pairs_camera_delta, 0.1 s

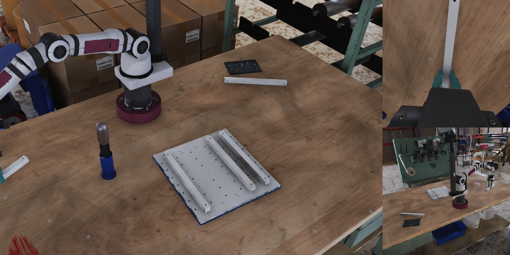R -586 151 1224, -3 76 65, -85 -37 39, 17. Camera 968, 3 -76 -65

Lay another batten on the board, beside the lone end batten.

position x=+1 y=-6 z=-5 grip=-17
